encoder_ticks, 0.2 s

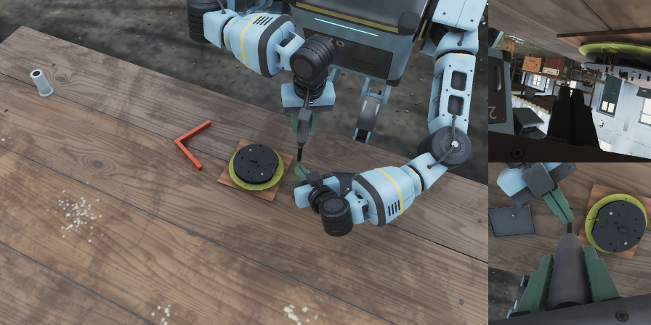R joints 134 10 -84 87 -77 98 50, 481 10 262, 0 0 -100, 48 -88 0, 31. L joints 97 18 -77 59 135 -92 82, 489 19 91, -65 -65 -38, 71 -71 0, 2. Torso joints 367. Base. Camera 1141 199 1068, -51 -27 -82, -44 90 -3
3567,2164,1088,3043,1173,3167,2620,31,3148,2254,1177,2720,3586,996,2983,2,367,0,0,2048

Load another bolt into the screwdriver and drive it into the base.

3568,2164,1089,3043,1174,3168,2620,0,3149,2255,1176,2722,3585,997,2983,0,367,0,0,2048
